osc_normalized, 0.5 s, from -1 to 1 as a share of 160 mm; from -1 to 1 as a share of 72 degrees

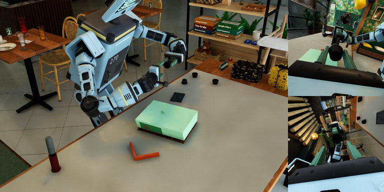R 448 -78 311, 0 100 0, 0 0 -100, 66. L 452 3 308, 0 -100 -3, -100 0 0, 45. Base. Camera 1085 -1531 1060, -40 76 -51, 90 44 -4

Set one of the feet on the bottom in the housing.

[0.000, 0.000, 0.000, 0.000, 0.000, 0.000, -0.19, -0.013, -0.022, 0.015, -0.017, -0.002, 0.000, 0.37, 0.000, 0.000, 0.000]
